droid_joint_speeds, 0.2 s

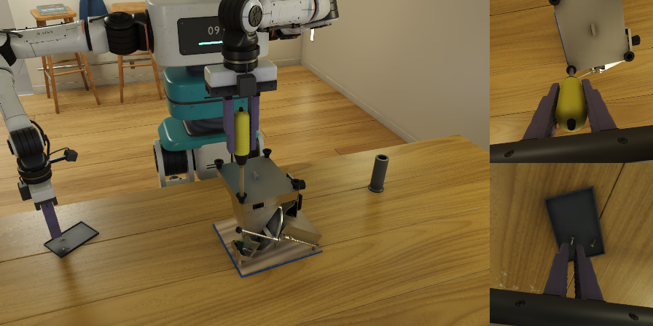R joints 71 90 -101 107 -99 62 -85, 323 -482 42, 0 0 -100, 97 24 0, 9. L joints 110 -6 -96 51 -70 96 -123, 522 -45 334, 1 0 -100, -1 100 0, 34. Torso joints 389. Base. Camera 1229 -258 753, -81 25 -53, 30 96 0

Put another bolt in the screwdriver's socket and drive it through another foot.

[0.00, 0.00, 0.00, 0.00, 0.00, 0.01, 0.00, 0.92, -0.27, 0.02, 0.56, 0.00, -0.57, 0.27, 0.08, 0.81, -0.002, 0.000, 0.000, 0.00]
